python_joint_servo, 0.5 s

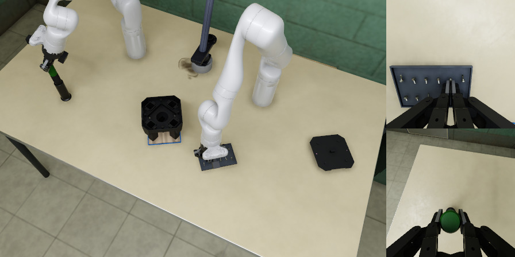R joints -21 18 -27 113 47 58 67, 441 -475 981, 8 -49 -87, -98 -18 1, 31. L joints 8 38 -7 115 10 27 -60, 450 240 788, 0 0 -100, 62 -79 0, 2. Camera 1017 433 1987, -47 -22 -85, -43 90 1
right.servo_j([-0.361, 0.316, -0.476, 1.980, 0.812, 1.010, 1.164])
right.gripper.move(0.031)
left.servo_j([0.134, 0.671, -0.126, 2.005, 0.169, 0.478, -1.047])
left.gripper.move(0.002)

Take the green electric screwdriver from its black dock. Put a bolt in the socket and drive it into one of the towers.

right.servo_j([-0.385, 0.253, -0.494, 1.905, 0.733, 1.098, 1.282])
right.gripper.move(0.000)
left.servo_j([0.055, 0.617, -0.197, 2.003, 0.151, 0.525, -0.948])
left.gripper.move(0.000)
